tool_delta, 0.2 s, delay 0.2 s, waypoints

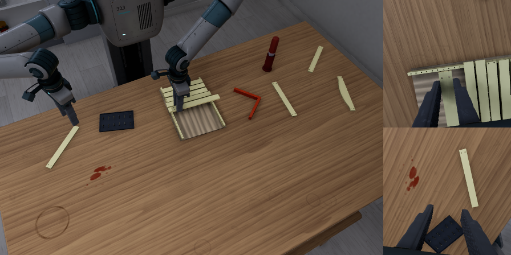R -418 914 671, 0 100 0, -73 0 68, 52. L -37 1019 809, -2 100 -1, -36 0 93, 23. Base. Camera 1133, 2 82 57, 100 -2 0

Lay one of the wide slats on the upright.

R500500500500500500500 L499499522500500500496 B500501500
